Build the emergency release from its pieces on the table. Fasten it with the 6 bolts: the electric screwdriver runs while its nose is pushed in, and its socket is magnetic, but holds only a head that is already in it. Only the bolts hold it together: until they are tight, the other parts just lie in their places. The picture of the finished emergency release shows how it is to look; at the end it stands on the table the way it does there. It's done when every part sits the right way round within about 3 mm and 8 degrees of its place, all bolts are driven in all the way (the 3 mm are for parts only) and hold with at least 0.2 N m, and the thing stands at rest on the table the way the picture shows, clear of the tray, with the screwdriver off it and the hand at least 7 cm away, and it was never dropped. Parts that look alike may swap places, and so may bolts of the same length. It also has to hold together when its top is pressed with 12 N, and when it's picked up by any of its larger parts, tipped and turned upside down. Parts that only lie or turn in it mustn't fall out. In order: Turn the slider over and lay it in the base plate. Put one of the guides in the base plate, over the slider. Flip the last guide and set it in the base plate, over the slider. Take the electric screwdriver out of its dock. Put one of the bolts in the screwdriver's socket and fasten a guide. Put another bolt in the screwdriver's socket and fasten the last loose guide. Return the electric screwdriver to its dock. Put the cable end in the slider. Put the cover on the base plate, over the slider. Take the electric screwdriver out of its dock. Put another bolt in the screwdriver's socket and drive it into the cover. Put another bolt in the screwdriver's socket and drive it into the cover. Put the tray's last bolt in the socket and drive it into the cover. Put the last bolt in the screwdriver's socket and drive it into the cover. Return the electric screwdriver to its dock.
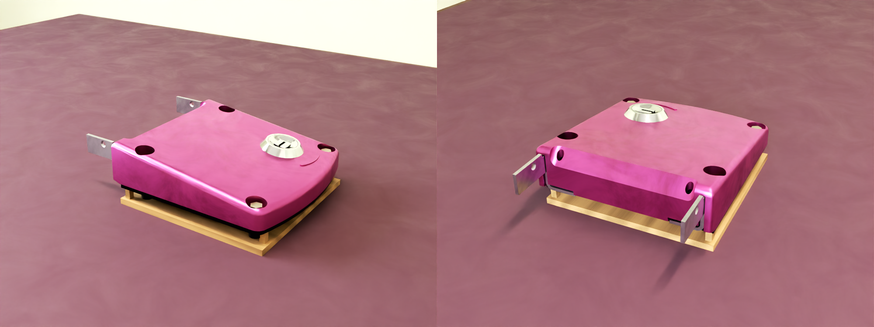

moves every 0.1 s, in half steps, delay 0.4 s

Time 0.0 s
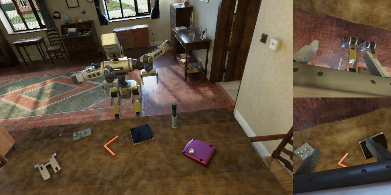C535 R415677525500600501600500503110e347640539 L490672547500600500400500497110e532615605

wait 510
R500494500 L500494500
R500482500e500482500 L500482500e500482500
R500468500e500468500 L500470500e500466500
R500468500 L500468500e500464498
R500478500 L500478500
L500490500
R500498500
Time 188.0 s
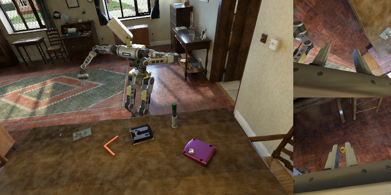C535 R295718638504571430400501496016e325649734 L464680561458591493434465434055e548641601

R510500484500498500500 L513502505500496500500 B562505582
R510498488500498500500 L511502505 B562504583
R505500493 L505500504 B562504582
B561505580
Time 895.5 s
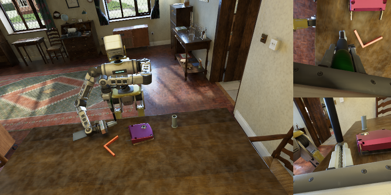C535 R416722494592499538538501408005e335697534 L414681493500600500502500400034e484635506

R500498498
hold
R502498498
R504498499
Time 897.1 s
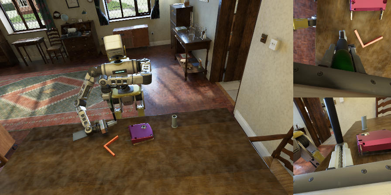C535 R416722494592499538538501408005e334697534 L414681493500600500502500400034e484635506

R502494500
R500494500
R500492500
hold
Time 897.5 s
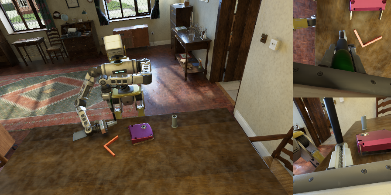C535 R416721494592499538538501408005e334697534 L414681493500600500502500400034e484635506

R500494502
R500496502
hold
hold
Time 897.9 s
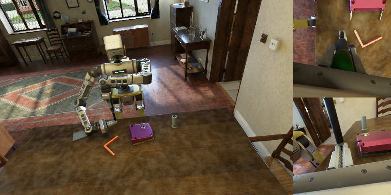C535 R416721494593500538538501407005e334697534 L414681493500600500502500400034e484635506

hold
hold
hold
hold
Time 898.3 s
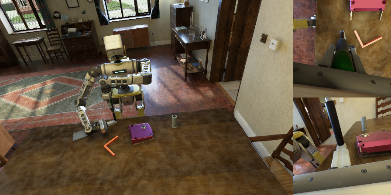C535 R416720494592499538538501408000e334697534 L414681493500600500502500400034e484635506

hold
hold
hold
hold
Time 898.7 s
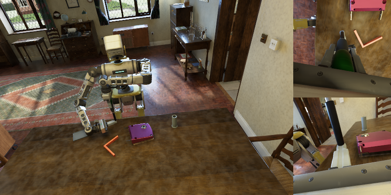C535 R416720494592499538538501408000e334697534 L414681494500600500502500400034e484635506

hold
hold
hold
hold
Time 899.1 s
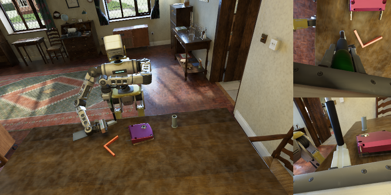C535 R416720494592499538538501408000e334697534 L414681493500600500502500400034e484635506

hold
hold
hold
hold
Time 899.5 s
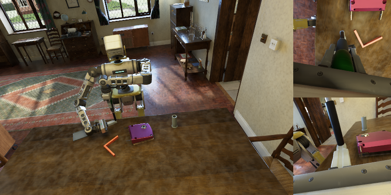C535 R416720494592499538538501408000e334697534 L414681493500600500502500400034e484635506

hold
hold
hold
hold
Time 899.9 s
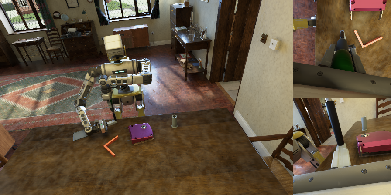C535 R416720494592499538538501408000e334697534 L414681494500600500502500400034e484635506

hold
hold
hold
hold
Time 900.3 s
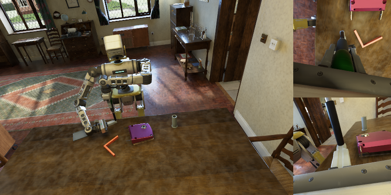C535 R416720494592499538538501408000e334697534 L414681493500600500502500400034e484635506

hold
hold
hold
hold
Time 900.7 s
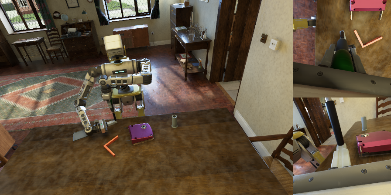C535 R416720494592499538538501408000e334697534 L414681494500600500502500400034e484635506

hold
hold
hold
hold
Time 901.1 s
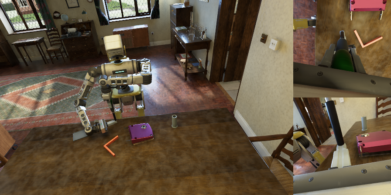C535 R416720494592499538538501408000e334697534 L414681493500600500502500400034e484635506

hold
hold
hold
hold
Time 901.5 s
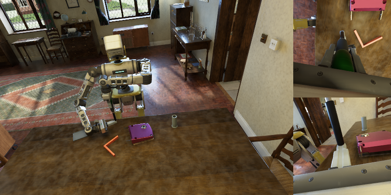C535 R416720494592499538538501408000e334697534 L414681493500600500502500400034e484635506

hold
hold
hold
hold
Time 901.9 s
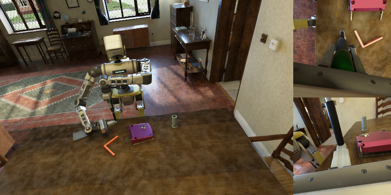C535 R416720494593499538538501407000e334697534 L414681493500600500502500400034e484635506

hold
hold
hold
hold
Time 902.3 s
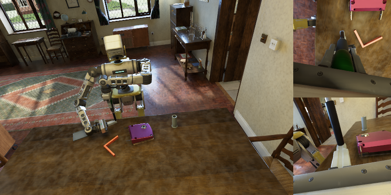C535 R416720494592499538538501408000e334697534 L414681493500600500502500400034e484635506

hold
hold
hold
hold
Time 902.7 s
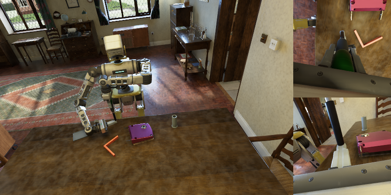C535 R416720494592499538538501408000e334697534 L414681493500600500502500400034e484635506

hold
hold
R500500500500500500514
R500500500500500500507
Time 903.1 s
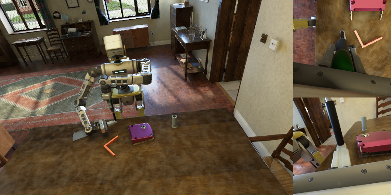C535 R416720494592499538538501408000e334697534 L414681493500600500502500400034e484635506

R500502502502500500495
R502502500
hold
R500500500500500500504
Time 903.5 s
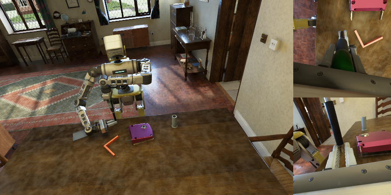C535 R416721494593499538538501407014e334697534 L414681494500600500502500400034e484635506

R500500500
hold
R500500500500500500504
hold
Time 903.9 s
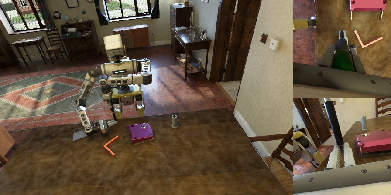C535 R416721494593499538538502407008e334697534 L414681493500600500502500400034e484635506

R500502500500500500508
hold
hold
hold
hold
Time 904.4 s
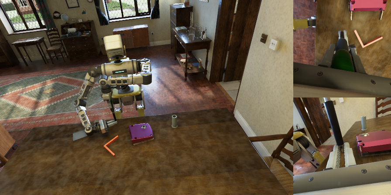C535 R416721494593499538538501407012e334697534 L414681494500600500502500400034e484635506

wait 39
R494500499 L502492500
R483500493 L504482499
R468500486 L519482497
R457498480 L542492493
R453490479 L565504489
R453480479 L581512488
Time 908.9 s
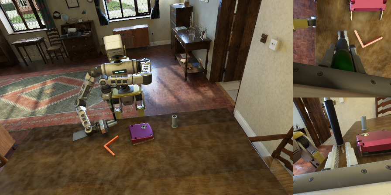C535 R416721494593499538538501407017e334697534 L414681493500600500502500400034e484635506

R458476482 L587514489
R468480488 L585512489
R481488495 L575514489
L560520492
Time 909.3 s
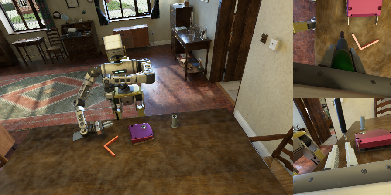C535 R407720490593499538538501407017e332695533 L422679492500600500502500400034e492635507

L540524495
L517524497
L504518501
L500508500
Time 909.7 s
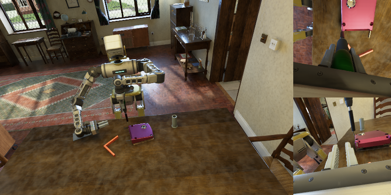C535 R400716488593499538538501407017e330692532 L440683490500600500502500400034e509638510

L500500500
hold
hold
hold
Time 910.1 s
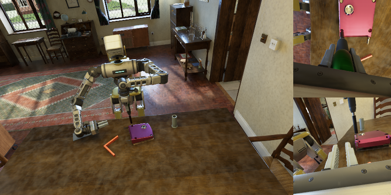C535 R400716487593499538538501407017e330692532 L445688489500600500502500400034e513641512

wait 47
L500502500
L500512500
L500524502
L502532502
L502532502
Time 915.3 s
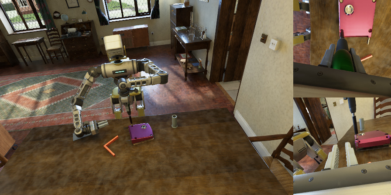C535 R400716487593499538538501407017e330692532 L445688489500600500502500400034e513641512

L502522502
L500512502
L500508502
L500506502
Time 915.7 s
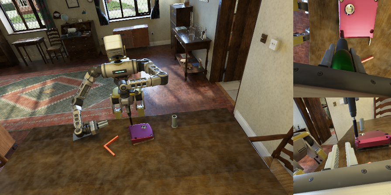C535 R400716487593499538538501407017e330692532 L446693489500600500502500400034e514643512

L500506500
L500506500
L500506500
L500506500
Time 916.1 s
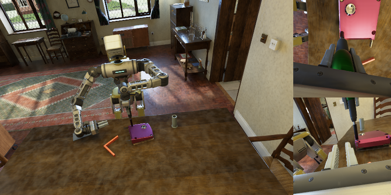C535 R400716487593499538538501407017e330692532 L446697490500600500502500400034e514646512

L500508500
L500510500
hold
hold
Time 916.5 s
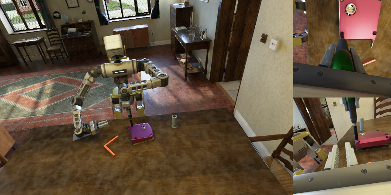C535 R400716487593499538538501407017e330692532 L446699490500600500502500400034e514647512

L502500500
hold
hold
L500504500
